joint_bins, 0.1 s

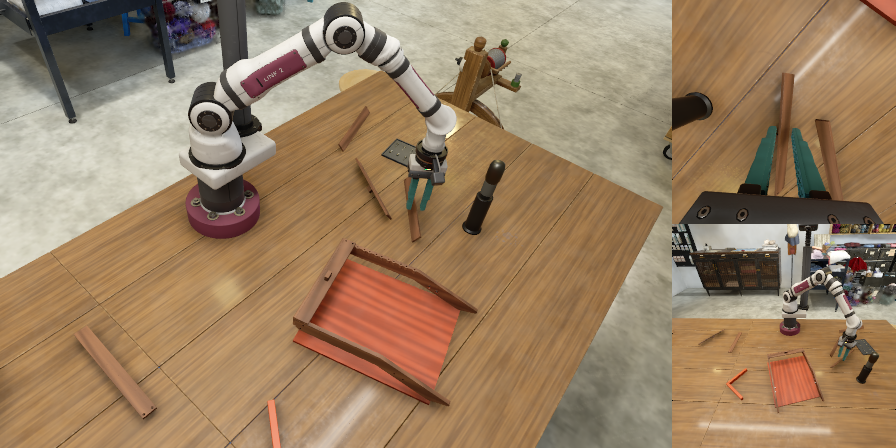R joints -43 48 87 -14 52 -99, 337 318 47, 0 0 -100, -78 -63 0, 22. Camera 682 -484 829, -41 56 -72, 75 65 8

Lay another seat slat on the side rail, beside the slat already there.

128 128 128 128 128 126 70
